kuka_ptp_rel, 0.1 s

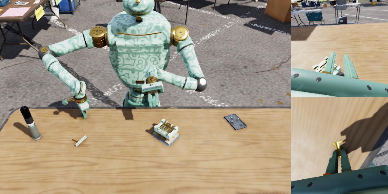R joints 79 71 -97 120 -135 83 85, 389 -332 772, 0 0 -100, -83 -55 0, 9. L joints 59 25 -79 132 32 -133 -72, 493 74 945, 94 3 -35, -7 -96 -27, 22. Torso joints 259. Base. Camera 1357 21 1695, -78 1 -63, 1 100 0

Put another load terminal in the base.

R: PTP_REL {A1 0.28, A2 0.17, A3 0.12, A4 0.29, A5 0.10, A6 0.40, A7 -0.15}
R: GRIP(0.3)
L: PTP_REL {A1 0.30, A2 -0.03, A3 -0.29, A4 0.05, A5 0.12, A6 0.14, A7 -0.46}
L: GRIP(25.4)
